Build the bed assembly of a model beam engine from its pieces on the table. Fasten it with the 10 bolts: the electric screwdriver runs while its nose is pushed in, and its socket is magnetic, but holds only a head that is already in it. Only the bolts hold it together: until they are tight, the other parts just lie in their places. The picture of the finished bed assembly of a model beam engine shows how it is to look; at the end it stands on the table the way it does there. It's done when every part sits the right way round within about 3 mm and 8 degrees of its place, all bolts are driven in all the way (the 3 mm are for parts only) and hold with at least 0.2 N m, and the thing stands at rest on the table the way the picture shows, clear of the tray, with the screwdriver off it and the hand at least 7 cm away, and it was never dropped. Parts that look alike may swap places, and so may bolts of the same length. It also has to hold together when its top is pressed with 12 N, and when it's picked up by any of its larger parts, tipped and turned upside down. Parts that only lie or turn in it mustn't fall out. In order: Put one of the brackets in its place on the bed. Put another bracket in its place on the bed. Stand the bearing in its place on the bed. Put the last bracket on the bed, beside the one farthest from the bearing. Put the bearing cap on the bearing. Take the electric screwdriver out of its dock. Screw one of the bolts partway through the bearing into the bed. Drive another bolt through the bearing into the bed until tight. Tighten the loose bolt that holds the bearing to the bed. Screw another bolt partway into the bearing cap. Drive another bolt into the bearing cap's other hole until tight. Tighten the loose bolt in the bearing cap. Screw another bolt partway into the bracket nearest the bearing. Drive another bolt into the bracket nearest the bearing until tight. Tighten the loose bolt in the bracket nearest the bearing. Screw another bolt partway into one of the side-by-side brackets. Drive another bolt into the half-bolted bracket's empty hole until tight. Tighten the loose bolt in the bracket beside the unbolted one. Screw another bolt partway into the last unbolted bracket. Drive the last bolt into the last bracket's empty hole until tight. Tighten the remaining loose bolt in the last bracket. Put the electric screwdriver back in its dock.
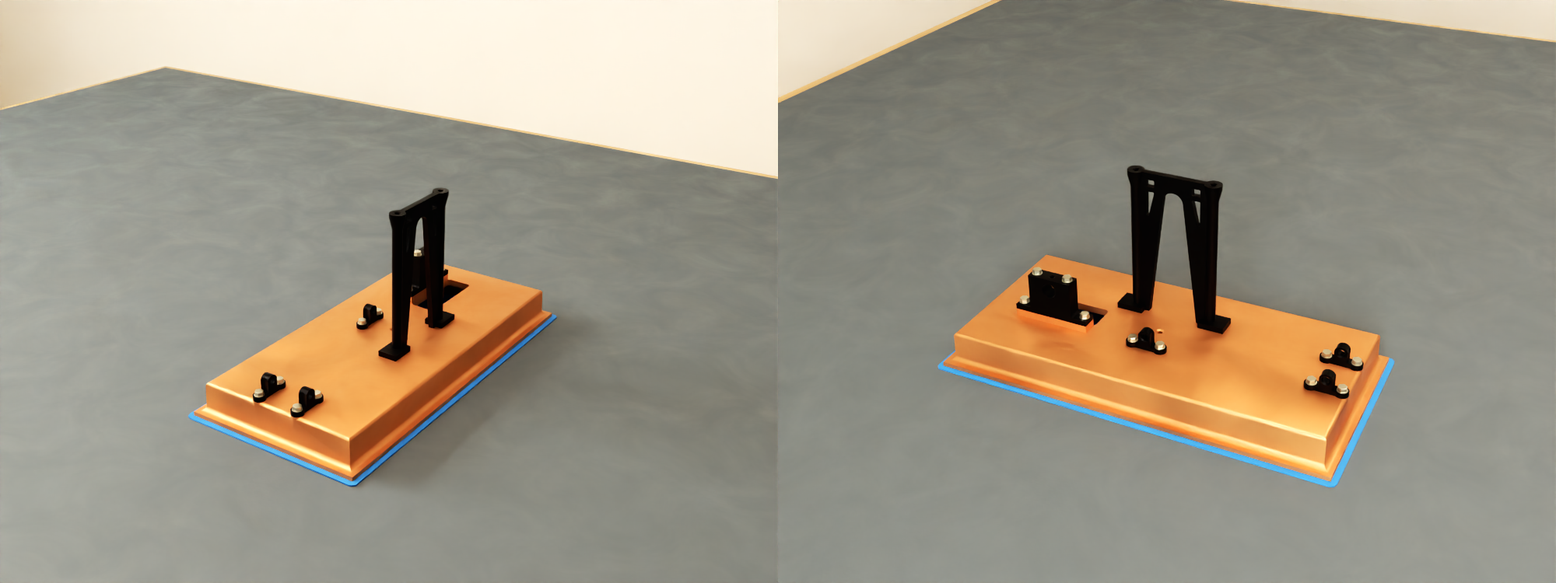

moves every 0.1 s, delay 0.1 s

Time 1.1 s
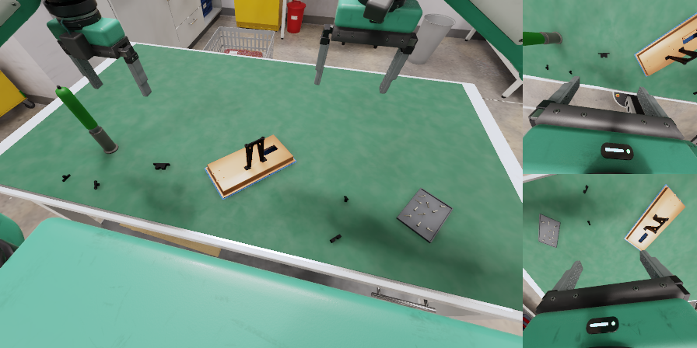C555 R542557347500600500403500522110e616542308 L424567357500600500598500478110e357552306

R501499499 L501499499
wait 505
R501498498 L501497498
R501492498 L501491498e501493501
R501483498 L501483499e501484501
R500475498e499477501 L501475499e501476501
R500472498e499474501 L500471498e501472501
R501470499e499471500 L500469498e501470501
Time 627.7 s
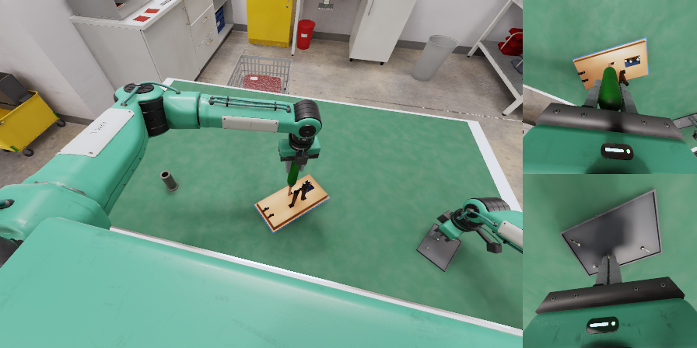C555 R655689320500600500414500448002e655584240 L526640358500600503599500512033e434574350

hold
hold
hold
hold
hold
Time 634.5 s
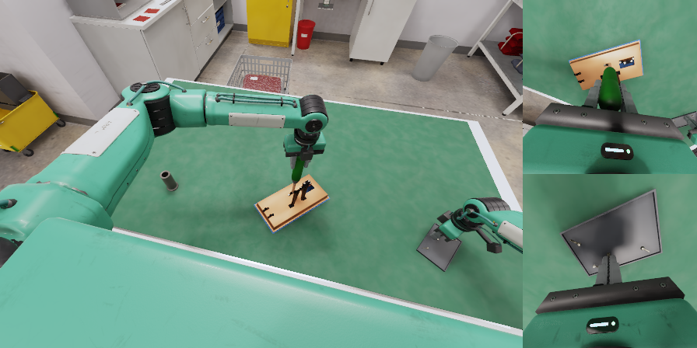C555 R655689320500600500414500448002e655584240 L530638360500600503599499512033e437574350

hold
L498502500
L497502500
L497502500
hold
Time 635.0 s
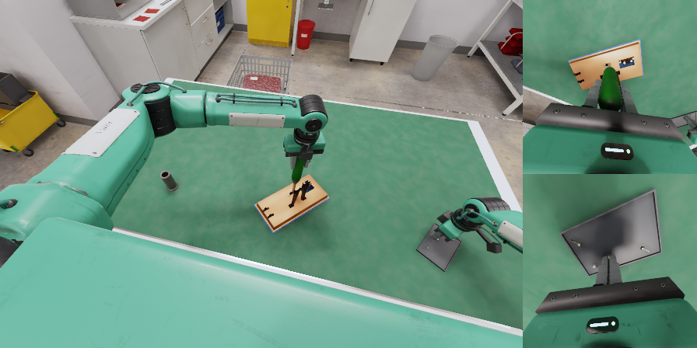C555 R655689320500600500414500448002e655584240 L530639361501600502599499512033e437574350

L498502499
hold
hold
hold
L498502499
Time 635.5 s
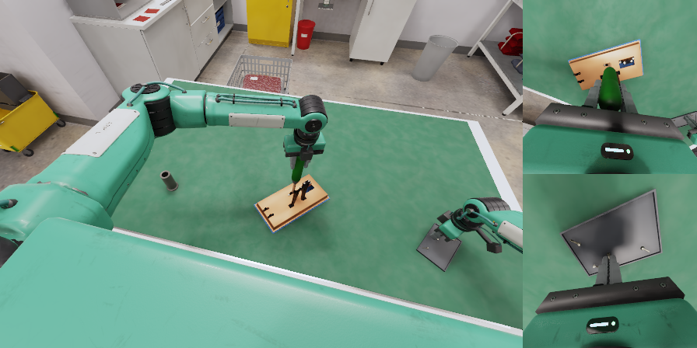C555 R655689320500600500414500448002e655584240 L530639360501600503599499512033e437574350

hold
hold
L499502499
hold
hold
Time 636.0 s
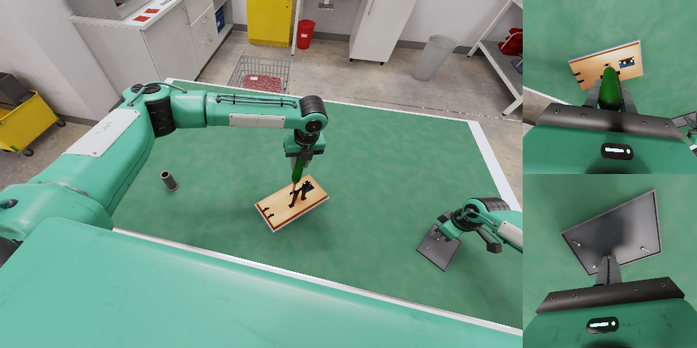C555 R655689320500600500414500448002e655584240 L530639360500600503599499512033e438575350

hold
L498503499
hold
hold
L498503499
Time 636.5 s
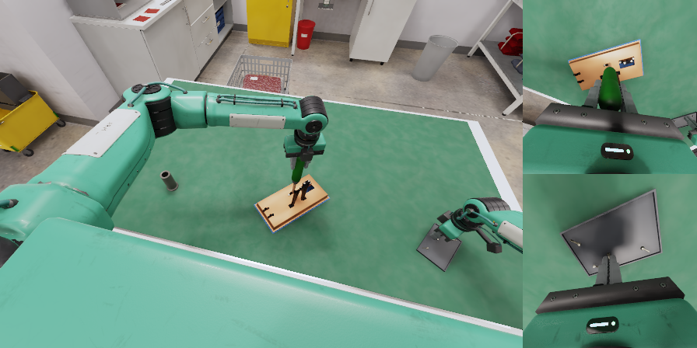C555 R655689320500600500414500448002e655584240 L530640360500600503599499512033e438575350

L497503499
hold
hold
L498503499
hold
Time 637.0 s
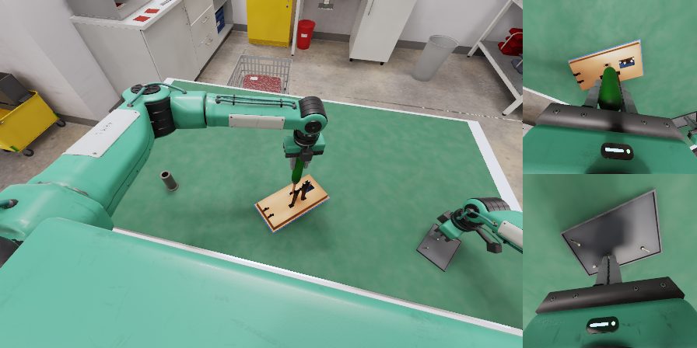C555 R655689320500600500414500448002e655584240 L530640360501600503599499512033e437575350

L498503499
L498503500
hold
hold
L498503499
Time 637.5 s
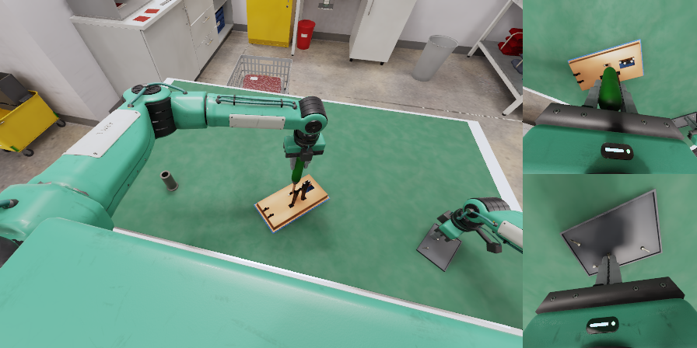C555 R655689320500600500414500448002e655584240 L530640361500600502599499512033e438575350

hold
L498503499
hold
L498503499
hold
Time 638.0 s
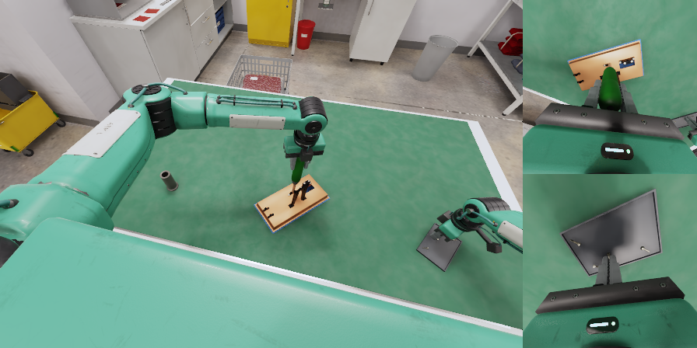C555 R655689320500600500414500448002e655584240 L530640360500600503599499512033e438575350

L498503499
hold
hold
L499503499
Le504499500
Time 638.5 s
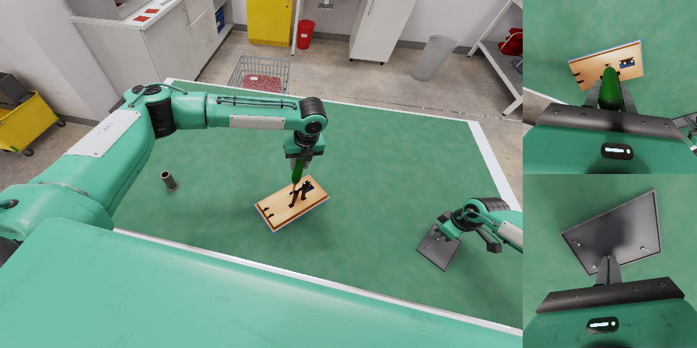C555 R655689320500600500414500448002e655585240 L530640360500600503599499512033e438575350

hold
hold
hold
hold
hold
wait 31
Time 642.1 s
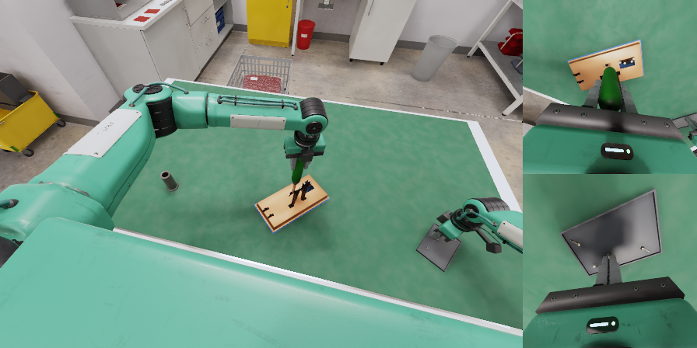C555 R655689320500600500414500448002e655585240 L531641360500600503599500512033e438575350

hold
hold
hold
hold
hold
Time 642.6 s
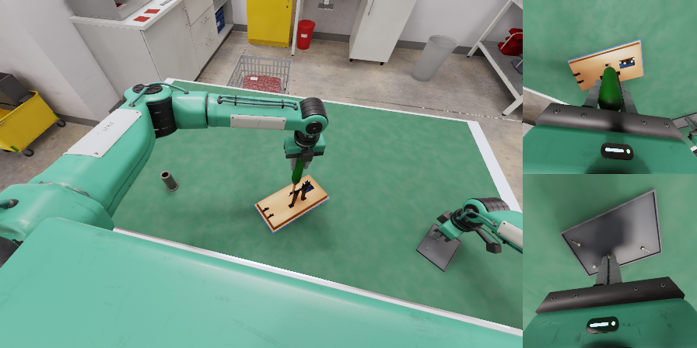C555 R655689320500600500414500448002e655585240 L531641360500600503599500512033e438575350

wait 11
R499497500
R498487499500499500500 L498501500
R495475499500497500500 L498499500
R481472500501487501500 L498497500
R463476502503476503500 L498495499
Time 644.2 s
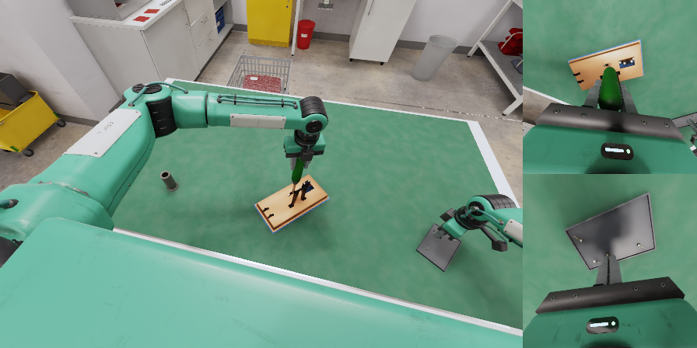C555 R652682320499600501419500442002e657581237 L530640361500600502599500512033e438574350

R456483503504469503500 L498494499
R457487504504467503500 L498490499
R461490503504467503500 L499485498
R464492503505467503500 L499484498
R466493503506467502500 L499483498
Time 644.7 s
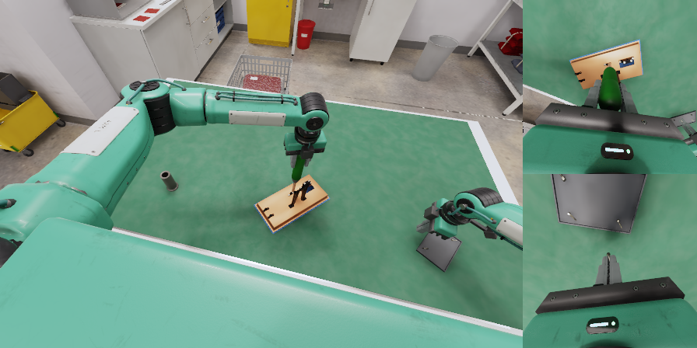C555 R632675321492599506464503407002e657580236 L530636360500600503599500512033e438572350

R467493502506468502500 L498483500
R467493502507468502500 L495481502497502497500
R468494502507468502500 L490478504494504493500
R469494501508468501500e499500507 L486476506493506490500e474495499
R469493502508468501500 L485476506493506489500
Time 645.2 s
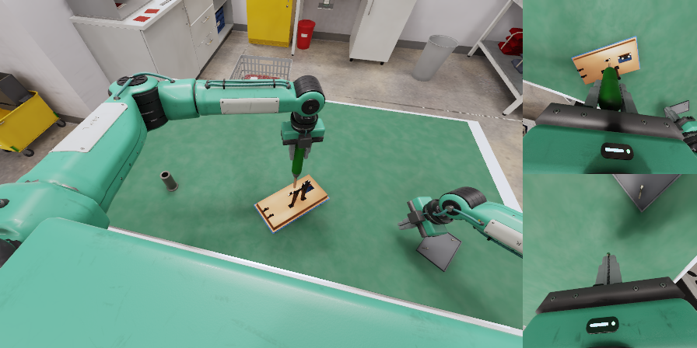C555 R615673322484598511521514403002e657580238 L527626362508600496599492508033e430570350

R470493503509468501500 L485476505492506488500
R471494503509468501500 L484479503492507487500
R473494502510468500500 L483482501493507486500
R473493502510469500500 L483485497495507485500
R473493501511469500500 L483487495495507485500
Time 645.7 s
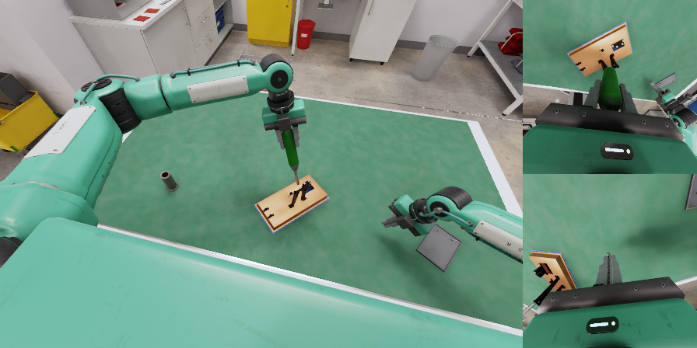C555 R601670324475596516569528433002e656581240 L520617363530594481595469498033e414572346

R472493501511469500500 L483489492496506484500
R472493501512469500500 L485491487497506484500
R471492501512469500500e498501509 L486494482499506484500
R471493501513470499500 L487497479500505485500
R470493502514470499500 L488499478501504486500
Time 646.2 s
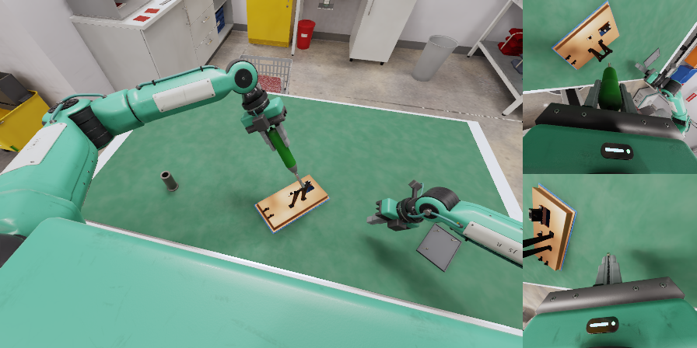C555 R589667325467592519591536481002e656582242 L513613357550582474583446490033e401578340

R469494501514470499500 L490503478501503488500
R469493501515470499500 L493507480501503490500e481510486
R468493502515470499500 L496508483501502493500
R468492503516471499500e495504516 L498507486501501495500
R466491504516471498500 L499506489501501496500
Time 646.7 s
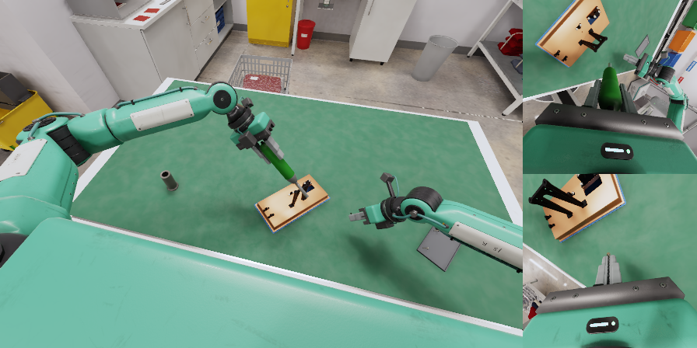C555 R571663326456587523584530545002e654584248 L510616347563573474572432485033e388584331

R464491503517472498500 L499505491500501497500
R459490503517472498500 L499502494500501498500
R455489503518473499500
R455486504517476499500 L499498499
R459485504514480499500
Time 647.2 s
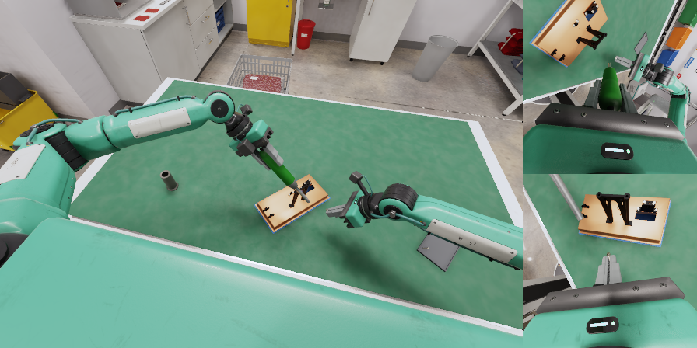C555 R550657328447581525552507585002e649589258 L510618345565571473570430484033e387585329

R470485505508488499500
R482486505e493498517
R492491503501499500500
R498496500
hold
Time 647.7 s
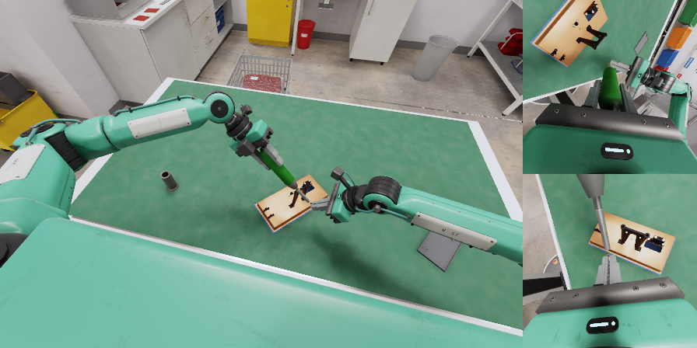C555 R541652330445580525542500591002e646589264 L510618345565571473570430484033e387586329

hold
R500499499
hold
R500500499
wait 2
R500498499
hold
R499499499
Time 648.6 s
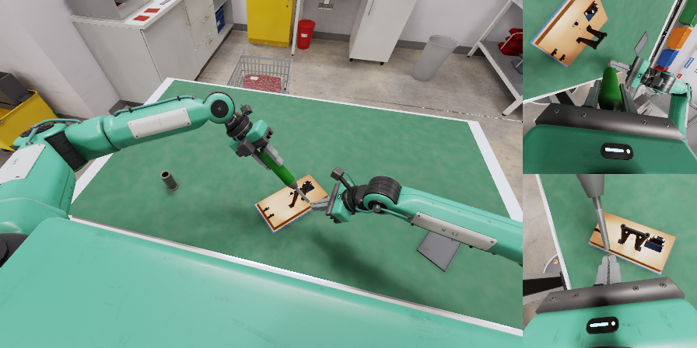C555 R541652331445580525542500591002e646589264 L510618345565571473570430484033e387586329

hold
hold
R500499499
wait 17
R499499499
R498499500
R497497501
R497496501
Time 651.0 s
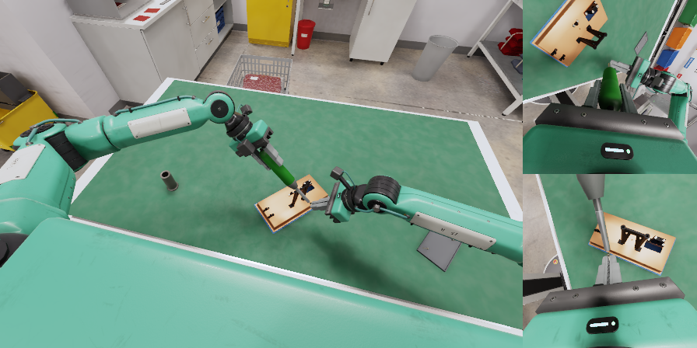C555 R541652331445580525542500591002e646589265 L510618345565571473570430484033e387586329

R497496500
R498497500
hold
R499498499
R499498499
hold
R498499500
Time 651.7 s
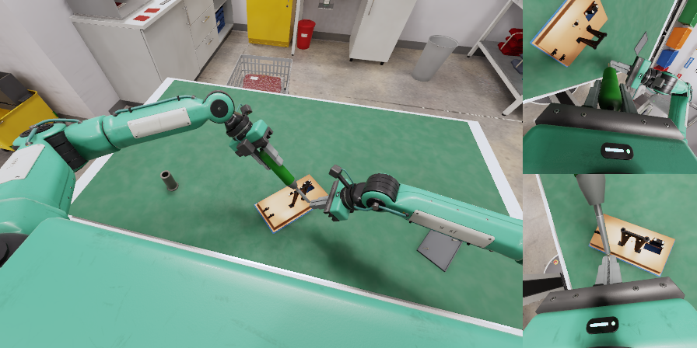C555 R540651331445580525542500591002e645589266 L510618345565571473570430484033e386585329

hold
R498499499
R498499499
hold
R498499500
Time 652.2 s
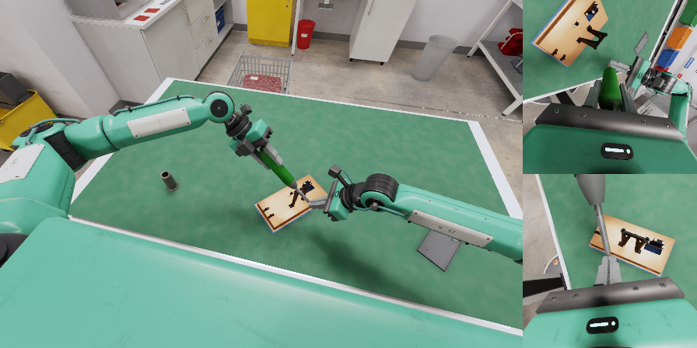C555 R539652331445580525542500591002e645590266 L510618345565572473570431484033e386585329

R498498500
R498497500
R497496500
R497496500
R497495500
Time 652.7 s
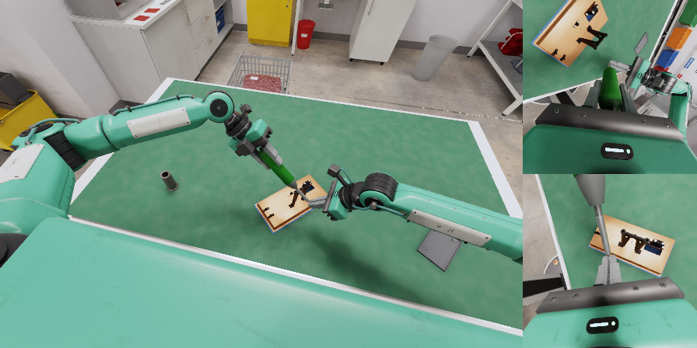C555 R539651332446580525542500591002e645590267 L510618345565572473570431484033e386585329

R497494500
hold
R497495499
hold
R498497500
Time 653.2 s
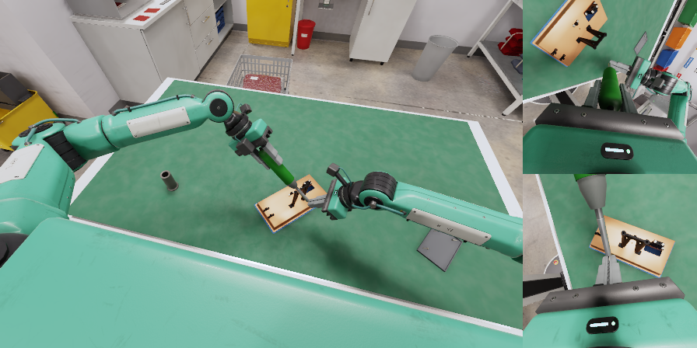C555 R539650332446580525542500591002e645590267 L510618345565571473570430484033e386585329

R499498500
R499499499
R500500498
R501501498
R502500499
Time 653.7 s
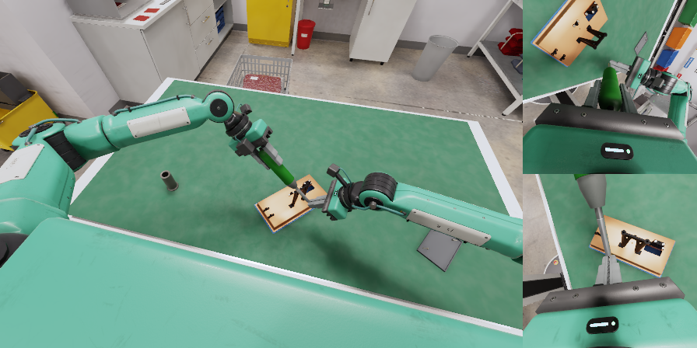C555 R539651332445580525542500591002e645590267 L510618345565571473570430484033e386585329

hold
hold
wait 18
R501500498
R502501497
R504503497
